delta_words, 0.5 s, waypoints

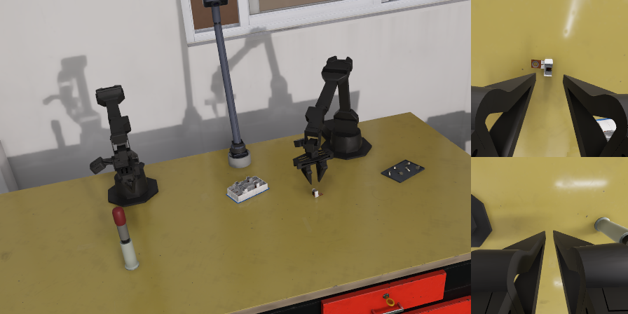R -452 908 1456, 0 100 0, 27 0 -96, 9. L 193 1023 1599, 0 100 -1, -92 0 -39, 32. Camera 1095, -5 49 87, 99 10 0

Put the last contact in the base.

R right 0 tipaway 0 L right 0 tipaway 0 close 4
